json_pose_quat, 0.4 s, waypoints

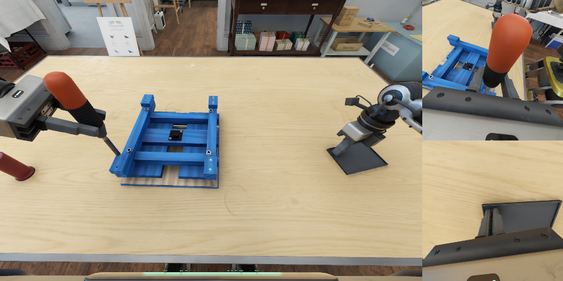R 414 -412 16, -3 9 -100, 35 -93 -10, 5. L 345 233 218, 7 -88 -48, -100 -8 0, 36. Base. Head 0 52. Camera 115 0 453, 61 0 -79, 0 -100 0
{"right": {"position": [0.414, -0.412, 0.016], "rotation": [0.047, -0.982, -0.181, 0.009], "gripper": 0.005}, "left": {"position": [0.345, 0.233, 0.218], "rotation": [0.347, 0.634, -0.581, 0.375], "gripper": 0.036}, "base": [0.000, 0.000, 0.000], "head": [0.001, 0.909]}

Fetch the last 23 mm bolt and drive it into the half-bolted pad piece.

{"right": {"position": [0.412, -0.411, 0.013], "rotation": [0.004, -0.983, -0.181, 0.000], "gripper": 0.007}, "left": {"position": [0.345, 0.233, 0.209], "gripper": 0.026}}
